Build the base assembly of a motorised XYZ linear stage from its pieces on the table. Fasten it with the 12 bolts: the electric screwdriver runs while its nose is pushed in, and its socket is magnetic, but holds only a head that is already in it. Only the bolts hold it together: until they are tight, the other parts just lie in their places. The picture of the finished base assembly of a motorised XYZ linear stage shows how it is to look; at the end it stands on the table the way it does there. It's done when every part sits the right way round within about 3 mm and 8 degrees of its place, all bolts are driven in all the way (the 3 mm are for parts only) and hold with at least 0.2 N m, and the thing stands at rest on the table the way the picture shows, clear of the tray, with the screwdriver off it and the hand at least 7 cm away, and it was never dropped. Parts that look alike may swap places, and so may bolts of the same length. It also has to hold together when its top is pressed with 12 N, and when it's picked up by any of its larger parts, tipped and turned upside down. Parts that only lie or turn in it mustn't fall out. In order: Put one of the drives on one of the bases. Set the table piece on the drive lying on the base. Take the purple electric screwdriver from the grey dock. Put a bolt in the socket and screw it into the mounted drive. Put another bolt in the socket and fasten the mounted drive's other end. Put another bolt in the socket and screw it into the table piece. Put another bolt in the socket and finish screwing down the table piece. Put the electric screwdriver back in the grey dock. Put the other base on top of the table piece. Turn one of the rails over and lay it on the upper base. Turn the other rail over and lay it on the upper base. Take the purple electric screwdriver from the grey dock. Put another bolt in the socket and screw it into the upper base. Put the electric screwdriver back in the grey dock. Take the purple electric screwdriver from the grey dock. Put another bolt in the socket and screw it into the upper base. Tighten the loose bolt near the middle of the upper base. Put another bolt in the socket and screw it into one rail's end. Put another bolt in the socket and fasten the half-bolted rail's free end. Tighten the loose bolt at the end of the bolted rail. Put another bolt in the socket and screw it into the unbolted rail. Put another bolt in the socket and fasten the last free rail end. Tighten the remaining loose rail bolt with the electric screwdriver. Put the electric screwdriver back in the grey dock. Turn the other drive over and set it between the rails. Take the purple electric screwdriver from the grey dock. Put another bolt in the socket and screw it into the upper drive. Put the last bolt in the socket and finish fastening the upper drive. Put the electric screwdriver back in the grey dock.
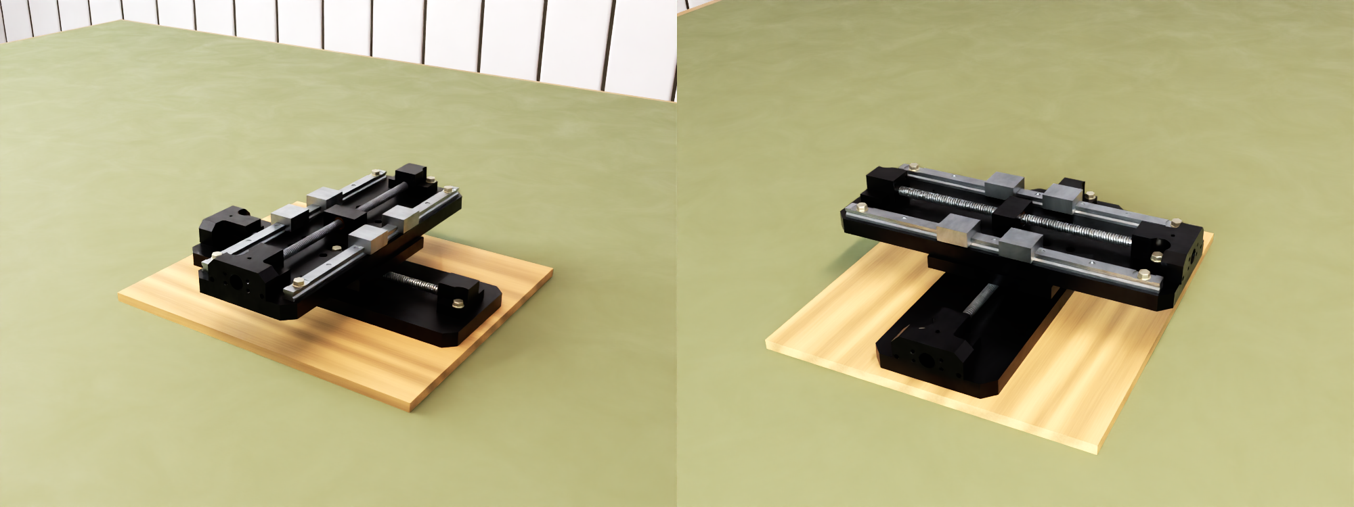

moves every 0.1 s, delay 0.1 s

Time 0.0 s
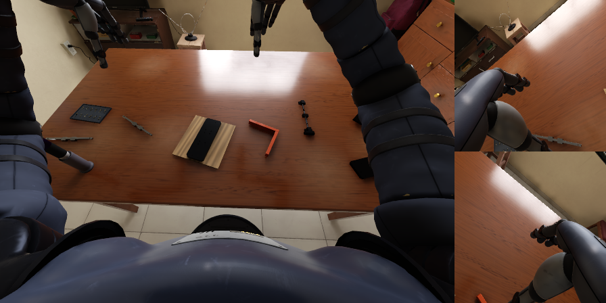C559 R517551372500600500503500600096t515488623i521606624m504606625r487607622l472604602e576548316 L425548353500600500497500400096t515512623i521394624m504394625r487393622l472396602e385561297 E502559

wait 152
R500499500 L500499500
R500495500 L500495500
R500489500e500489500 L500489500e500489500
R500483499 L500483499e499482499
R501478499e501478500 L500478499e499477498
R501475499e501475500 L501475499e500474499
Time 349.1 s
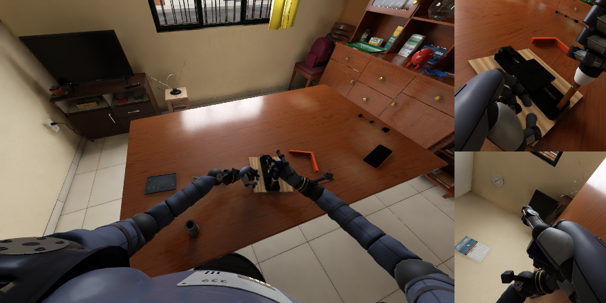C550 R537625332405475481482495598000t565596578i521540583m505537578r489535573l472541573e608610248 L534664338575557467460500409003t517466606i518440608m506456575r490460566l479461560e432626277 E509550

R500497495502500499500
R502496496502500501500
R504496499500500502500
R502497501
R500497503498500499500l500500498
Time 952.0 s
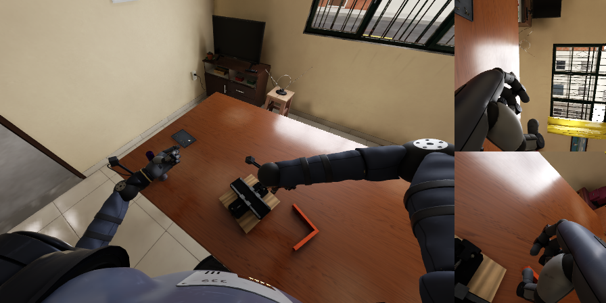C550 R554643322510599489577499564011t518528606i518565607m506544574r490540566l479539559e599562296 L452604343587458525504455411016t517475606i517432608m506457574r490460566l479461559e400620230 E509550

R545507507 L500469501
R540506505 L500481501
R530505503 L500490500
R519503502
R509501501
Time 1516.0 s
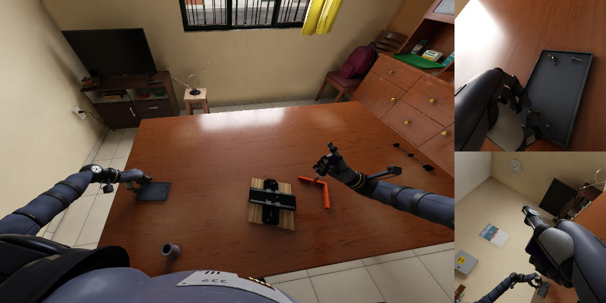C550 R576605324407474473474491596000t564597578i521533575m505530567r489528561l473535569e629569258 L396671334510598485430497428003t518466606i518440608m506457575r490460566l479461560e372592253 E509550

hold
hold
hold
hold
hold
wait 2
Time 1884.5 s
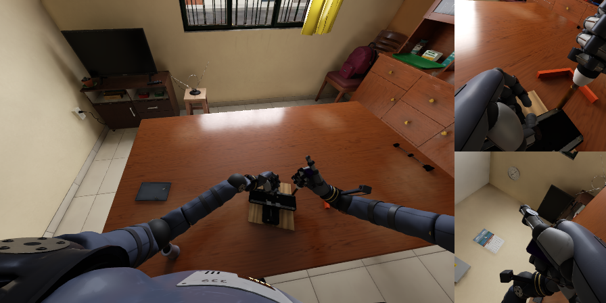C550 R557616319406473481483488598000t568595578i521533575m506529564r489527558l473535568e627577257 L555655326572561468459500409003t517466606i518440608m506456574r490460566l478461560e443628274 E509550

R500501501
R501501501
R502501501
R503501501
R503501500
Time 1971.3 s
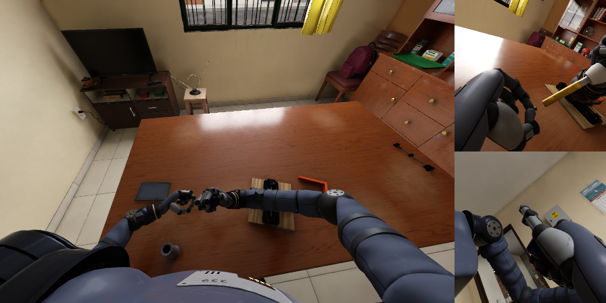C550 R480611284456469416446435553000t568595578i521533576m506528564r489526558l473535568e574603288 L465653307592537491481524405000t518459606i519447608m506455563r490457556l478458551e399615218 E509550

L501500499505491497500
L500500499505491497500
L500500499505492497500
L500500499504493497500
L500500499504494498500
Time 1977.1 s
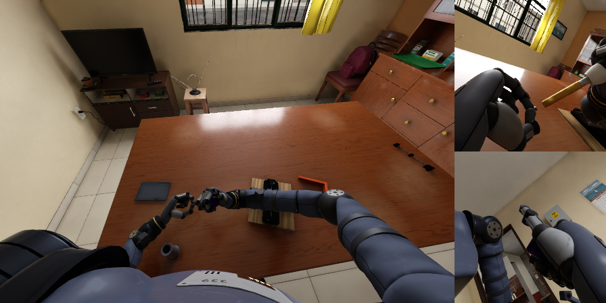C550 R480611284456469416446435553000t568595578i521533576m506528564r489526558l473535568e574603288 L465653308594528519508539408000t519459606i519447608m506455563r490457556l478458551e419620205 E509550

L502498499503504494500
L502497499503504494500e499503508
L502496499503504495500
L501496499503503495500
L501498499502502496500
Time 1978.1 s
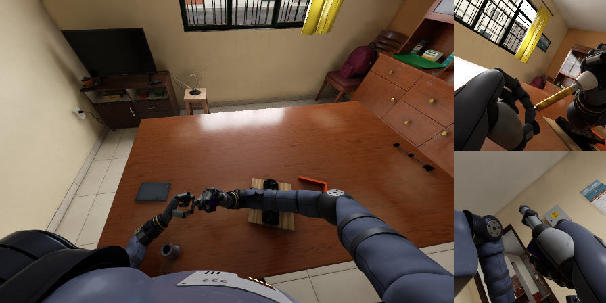C550 R480611283456469416446435553000t568595578i521533576m506528564r489526558l473535568e574603288 L467650307598514513505545411000t518459606i519447608m506455563r490457556l478458551e420623211 E509550

L502500500
hold
hold
hold
L500499500499499502500
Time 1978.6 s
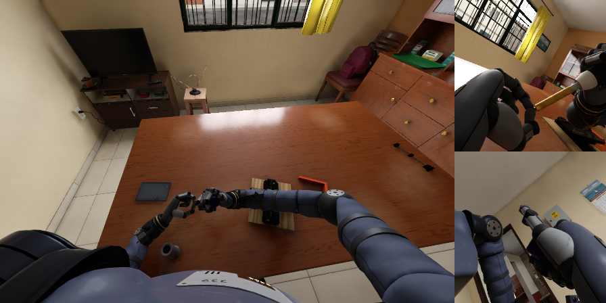C550 R480611284456469416446435553000t568595578i521533576m506528564r489526558l473535568e574603288 L468650307598514513505545411000t518459606i519447608m506455563r490457556l478458551e421623211 E509550

L500499499498498504500
L500499499497497505500
L499499499496496505500
L499499498497496505500
L500499499497496505500
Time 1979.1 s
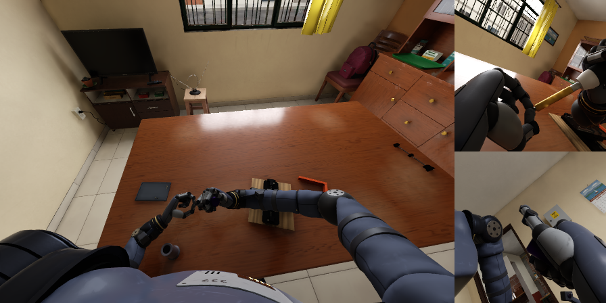C550 R480611284456469416446435553000t568595578i521533576m506528564r489526558l473535568e574603288 L467650307596522517506541409000t518459606i519447608m506455563r490457556l478458551e420621207 E509550

L500500499497499504500
L500500500498502502500
L499500501497504502500
L499499501496505502500
L500499500496507502500
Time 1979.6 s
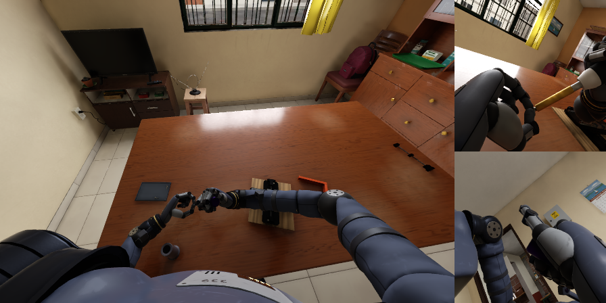C550 R480611284456469416446435553000t568595578i521533576m506528564r489526558l473535568e574603288 L467650307595528513502536407000t518459606i519447608m506455563r490457556l478458551e416619206 E509550

L501499500496509503500
L501500501495509503500
L500500501495509503500
L500500500495509503500e474493519
L500499500495509503500
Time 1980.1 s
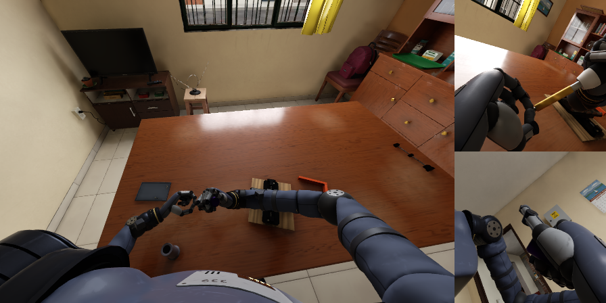C550 R480611283456469416446435553000t568595578i521533576m506528564r489526558l473535568e574603288 L467651307594533496486528405000t518459606i519447608m506455563r490457556l478458551e404617213 E509550

L500499501494509503500
L500499501494509504500t502493495
L500499501495509504500
L501499501495509503500
L501500500495509503500
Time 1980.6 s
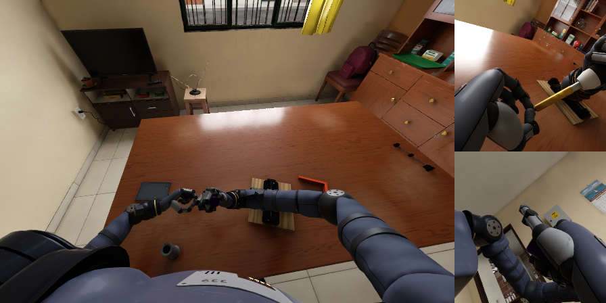C550 R480611284456469416446435553000t568595578i521533576m506528564r489526558l473535568e574603288 L467650306590537477469517407000t518459606i519447608m506455563r490457556l478458551e393613224 E509550

L501500500495509503500
L500500500495509503500
L500499500495509503500
L500499501495509504500
L501500501495509504500
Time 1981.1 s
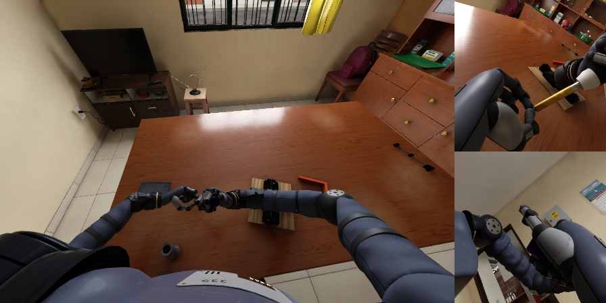C550 R480611283456469416446435553000t568595578i521533575m506528564r489526558l473535568e574603288 L467650306583539460454507411000t518459606i519447608m506455563r490457556l478458551e387610235 E509550

L501500501495509503500
L501500501495509503500
L500500501495509503500
L500500500495509503500
L500500500494509504500
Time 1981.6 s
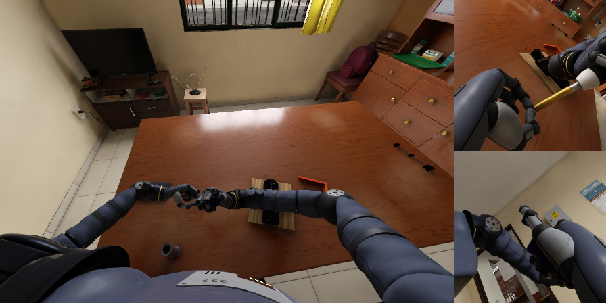C550 R480611284456469416446435553000t568595578i521533575m506528564r489526558l473535568e574603288 L467650306571538441438495421000t518459606i519447607m506455563r490457556l478458551e385609246 E509550

L501500500494509504500
L501500501495509503500
L501500501495509503500
L501500501495510503500
L501500501495510503500
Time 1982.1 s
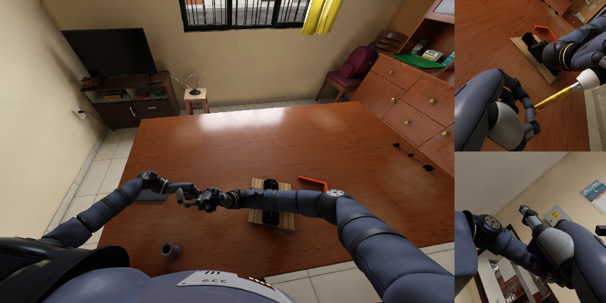C550 R480611284456469416446435553000t568595578i521533575m506528564r489526558l473535568e574603288 L467650305558535427427483434000t519459606i519447607m506455563r490457556l478458551e386609256 E509550

L501500501495509503500
L501499500495509503500
L501500500495509504500t500493495
L501500500495509504500
L501500500495509503500
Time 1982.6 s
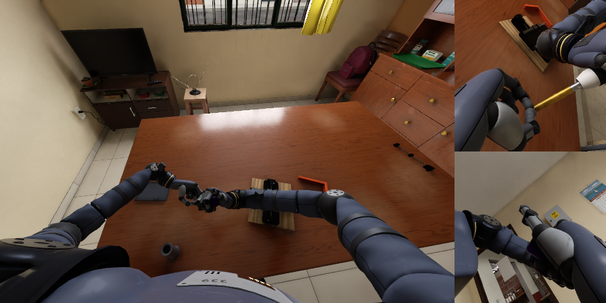C550 R480611283456469416446435553000t568595578i521533575m506528564r489526558l473535568e574603288 L466650305544531416419474448000t519459606i519447607m506455563r490457556l478458551e390610266 E509550

L501500501495509503500
L501500501497506502500
hold
L500501499
L499502499500500500500
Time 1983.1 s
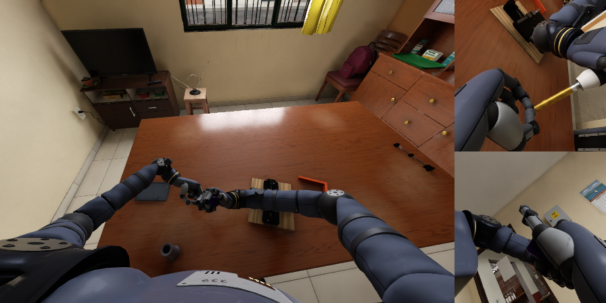C550 R480611284456469416446435553000t568595578i521533575m506528564r489526558l473535568e574603288 L466650305532527409414467460000t518459606i519447608m506455563r490457556l478458551e394610272 E509550

L498503500
L498503501
L498504502
L497505502
L497505501
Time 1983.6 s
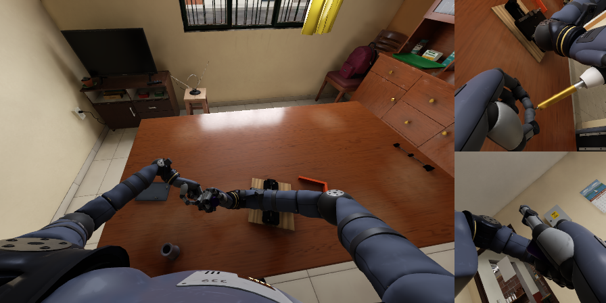C550 R480611284456469416446435553000t568595578i521533575m506528564r489526558l473535568e574603288 L465652306532527409414467460000t518459606i519446608m506455563r490457556l478458551e394611273 E509550

L497504501t501494496
L498503501t500496499i501506497
hold
L501499499
hold
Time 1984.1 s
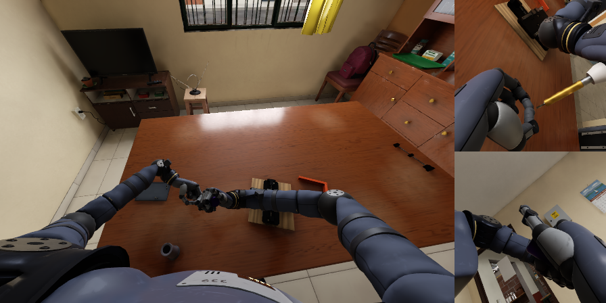C550 R480611283456469416446435553000t568595578i521533575m506528564r489526558l473535568e574603288 L464653306532527409414467460000t518458605i519448608m506455563r490457556l478458551e395611273 E509550

Lt500495498
hold
hold
Lt501495497
hold
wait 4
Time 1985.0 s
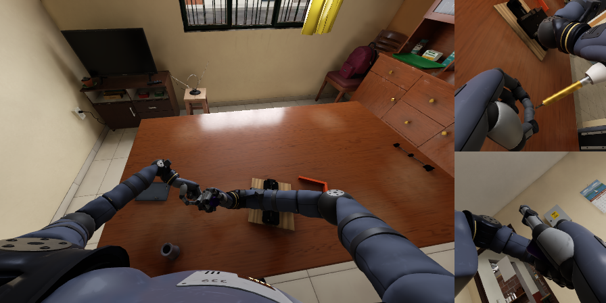C550 R480611283456469416446435553000t568595578i521533575m506528564r489526558l473535568e574603288 L464653306532527409414467460000t518457605i519448608m506455563r490457556l478458551e395611273 E509550

hold
hold
hold
hold
hold
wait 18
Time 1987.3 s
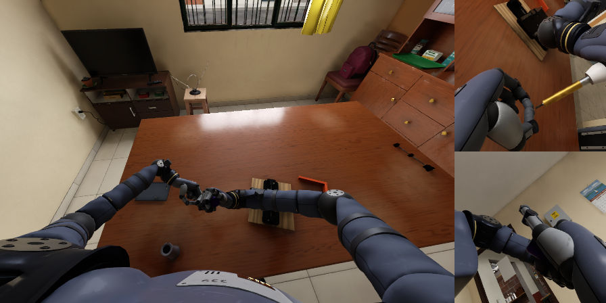C550 R480611283456469416446435553000t568595578i521533575m506528564r489526558l473535568e574603288 L464653306532527409414467460000t518457605i519448608m506455563r490457556l478458551e395611273 E509550

hold
hold
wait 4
R504495499 L501497503501499500500
R515483499499501498500 L504490512504495499500
R525476504498502495500 L511482520507490499500
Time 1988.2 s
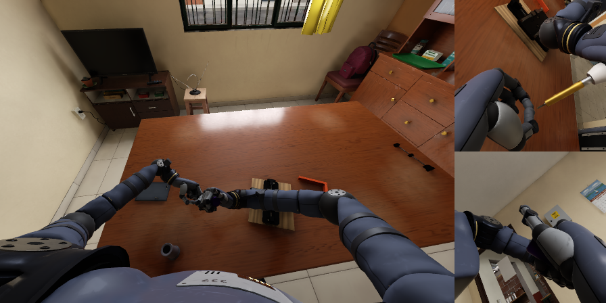C550 R481610283456469416445435553000t568595578i521533575m506528564r489526558l473535568e575603288 L465652307534528410415468458000t518457605i519448608m506455563r490457556l478458551e395611273 E509550

R532484517495503491500 L524479520509487499500t500498499i500503498m500500502r500501502l500501501
R534496529493504489500 L536480518511485499500t500504500i500497499m500501507r500501504l501502506
R534501535492504487500 L542486518512484499500t500507501i499494500r500502508l501502505
R533502536492504487500 L544493519513483500500i499494500m500501508
R533502536492505487500 L546498520513482500500t500506501i499495501r500501505l500500502
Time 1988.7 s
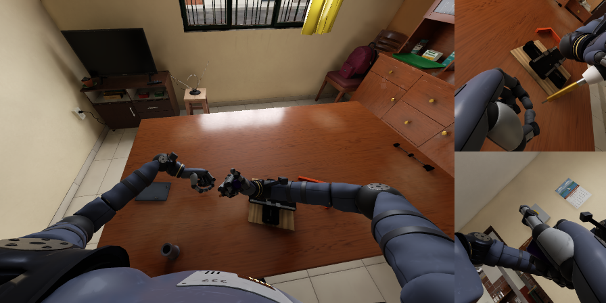C550 R496604294446469422439451562000t568595578i521533575m506528564r489526558l473535568e593592287 L479644318553541425426478436000t518460606i519445607m506456568r490459560l479461555e394612271 E509550

R533501536492505487500e521477498 L547502519513482501500m500501504l500500502
R532501536491505488500 L548507519513483502500m500500502r500500502
R530502534491504488500 L546512518512484503500l500500502
R527504531492504489500 L539516515511486503500
R522506525494504491500 L530517512508489502500
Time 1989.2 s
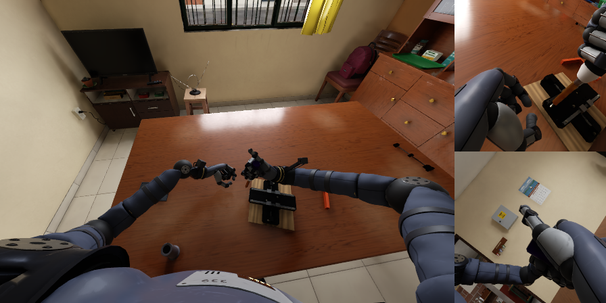C550 R514606316431471433436479574000t568595578i521533575m506528564r489526558l473535568e604581285 L506648330570558458452495412003t518466606i518440608m507456574r490460566l479461558e405619271 E509550

R511510513496502495500 L516517506505493501500
R503511504 L505514501502497501500
R498507499 L500508499
hold
hold
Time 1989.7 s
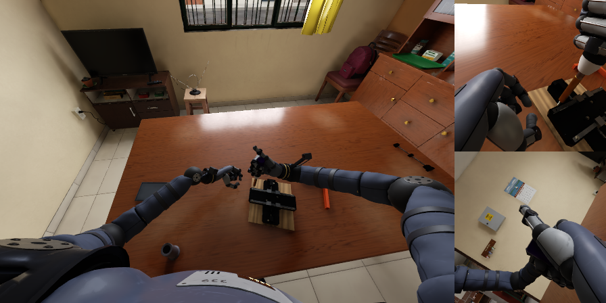C550 R518611321428472437437487577000t568595578i521533575m506528564r489526558l473535568e605580285 L513655333572561468459500409003t518466606i518440608m507456574r490460566l478461559e412623269 E509550

L500500500
R500500500
hold
hold
hold
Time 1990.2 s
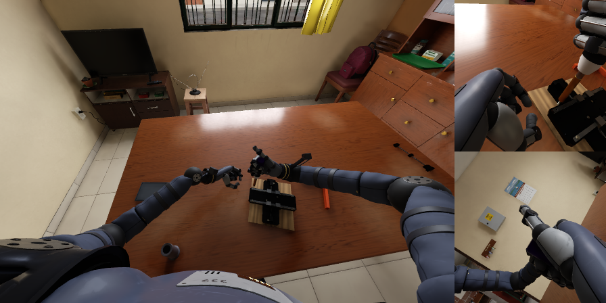C550 R518611321428472437437487577000t568595578i521533575m506528564r489526558l473535568e605581285 L513655333572561468460500409003t518466606i518440608m507456574r490460566l478461559e412623269 E509550

hold
hold
hold
hold
hold
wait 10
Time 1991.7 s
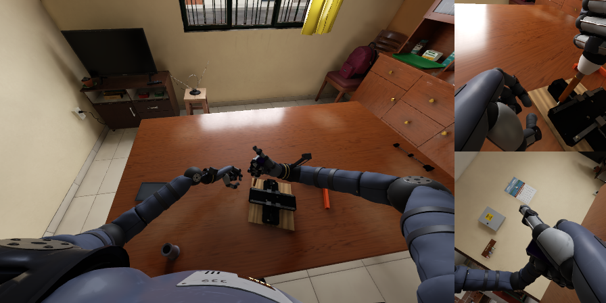C550 R518611321428472437437487577000t568595578i521533575m506528564r489526558l473535568e605581285 L513655333572561468460500409003t518466606i518440608m507456574r490460566l478461559e412623269 E509550

hold
hold
hold
hold
hold
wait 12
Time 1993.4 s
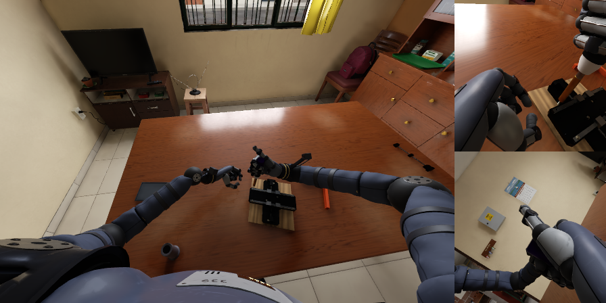C550 R518611321428472437437487577000t568595578i521533575m506528564r489526558l473535568e605581285 L513655333572561468460500409003t518466606i518440608m507456574r490460566l478461559e412623269 E509550

hold
hold
hold
hold
hold
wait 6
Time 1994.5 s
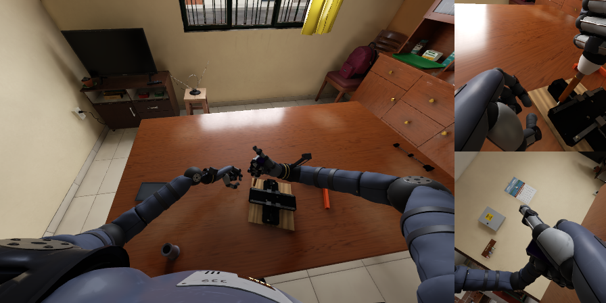C550 R518611321428472437437487577000t568595578i521533575m506528564r489526558l473535568e605581285 L513655333572561468460500409003t518466606i518440608m507456574r490460566l478461559e412623269 E509550

hold
hold
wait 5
R501502498
R501507496
R501507496
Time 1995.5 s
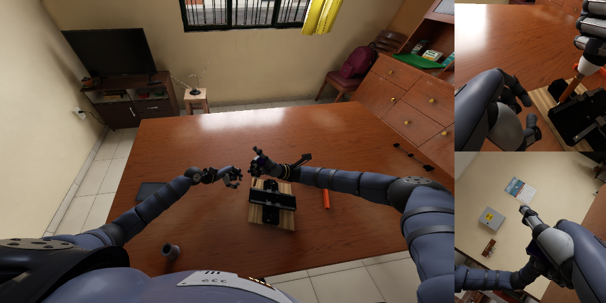C550 R518611321428472436437487577000t568595578i521533575m506528564r489526558l473535568e605581285 L513655333572561468460500409003t518466606i518440608m507456574r490460566l478461559e412623269 E509550

hold
R500500499
hold
hold
hold
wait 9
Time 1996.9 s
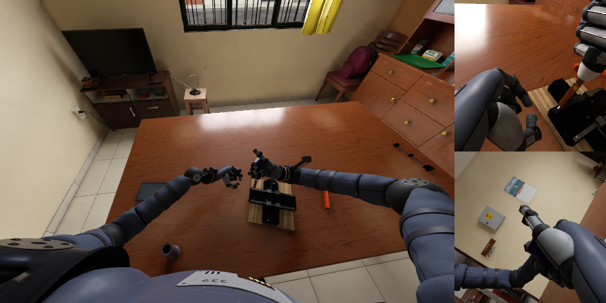C550 R519613320428472437437487577000t568595578i521533575m506528564r489526558l473535568e605582285 L513655333572561468460500409003t518466606i518440608m507456574r490460566l478461559e412623269 E509550

hold
hold
hold
hold
hold
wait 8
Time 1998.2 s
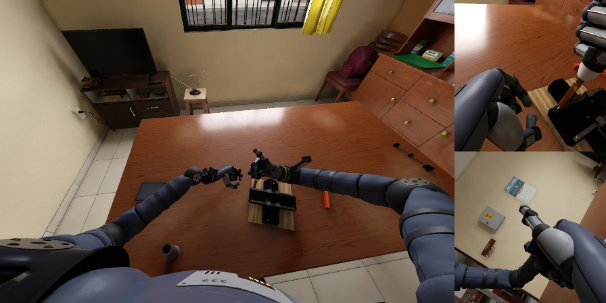C550 R519613320428472437437487577000t568595578i521533575m506528564r489526558l473535568e605582285 L513655333572561468460500409003t518466606i518440608m507456574r490460566l478461559e412623269 E509550

hold
hold
hold
hold
hold
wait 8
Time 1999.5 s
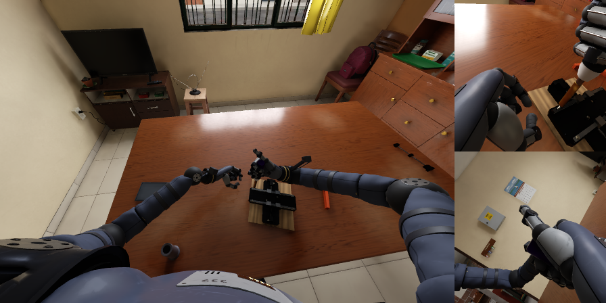C550 R519613320428472437437487577000t568595578i521533575m506528564r489526558l473535568e605582285 L513655333572561468460500409003t518466606i518440608m507456574r490460566l478461559e412623269 E509550

hold
hold
hold
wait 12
R499500499
R499501499
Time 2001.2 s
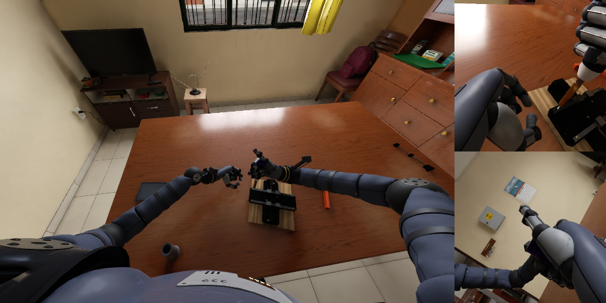C550 R519613320428472437437487577000t568595578i521533575m506528564r489526558l473535568e605582285 L513655333572561468460500409003t518466606i518440608m507456574r490460566l478461559e412623269 E509550

R499502499
R500502499e499498503
R500502499
hold
R501501499500500499500
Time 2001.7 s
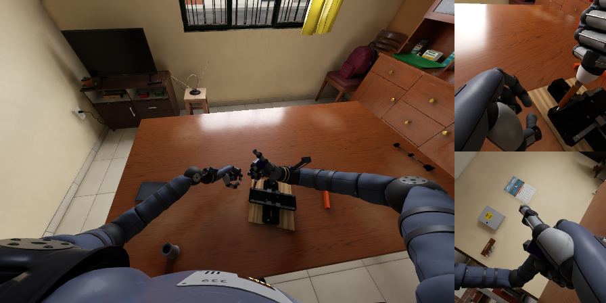C550 R518614320428472436437487577000t568595578i521533575m506528564r489526558l473535568e604581286 L513654333572561468460500409003t518466606i518440608m507456574r490460566l478461559e412623269 E509550

hold
R502502500
hold
hold
R500501501
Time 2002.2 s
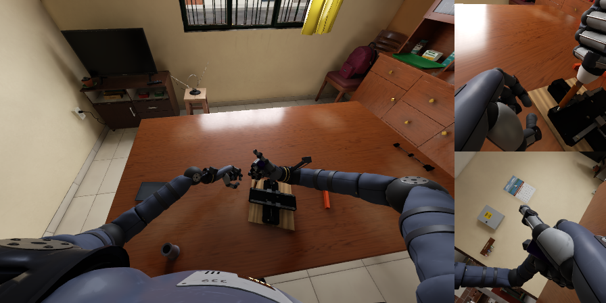C550 R519614320428473436437487577000t568595578i521533575m506528564r489526558l473535569e604581286 L513654333572561468460500409003t518466606i518440608m507456574r490460566l478461559e412623269 E509550

R499502501
R498502500
hold
R499501500
hold
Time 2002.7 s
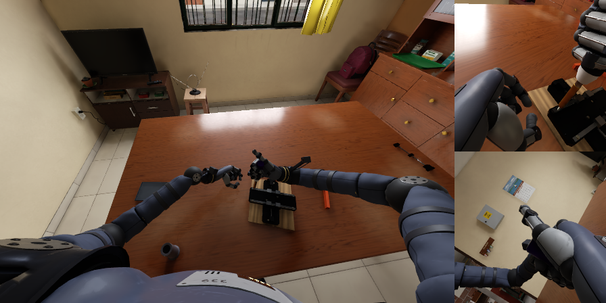C550 R518614320428473436437487577000t568595578i521533575m506528564r489526558l473535568e604581286 L513654333572561468460500409003t518466606i518440608m507456574r490460566l478461559e412623269 E509550

hold
R501502500
hold
hold
R501502501
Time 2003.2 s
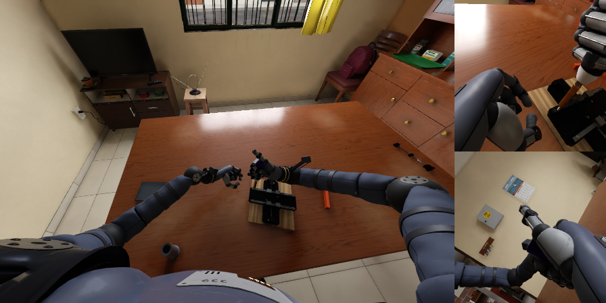C550 R518614320428474436437487577000t568595578i521533575m506528564r489526558l473535568e604581286 L513654333572561468460500409003t518466606i518440608m507456574r490460566l478461559e412623269 E509550

hold
hold
R500502500
hold
R500501500
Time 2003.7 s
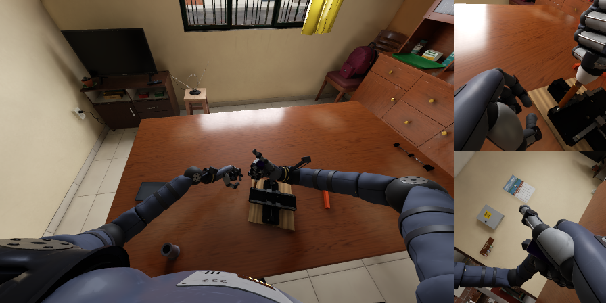C550 R518614320428473436437487577000t568595578i521533575m506528564r489526558l473535568e604581286 L513654333572561468460500409003t518466606i518440608m507456574r490460566l478461559e412623269 E509550

R500498500
R500497500
hold
R500498500
hold
